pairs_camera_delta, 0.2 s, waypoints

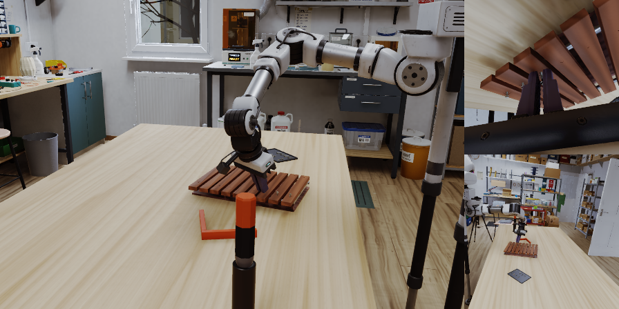R 82 88 1197, 29 74 61, -69 -28 67, 6. Base. Camera 494, 1 -96 -29

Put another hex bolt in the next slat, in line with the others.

position x=+1 y=+2 z=+0 grip=-6 | base forward=+0 left=+0 turn_left=+0.0
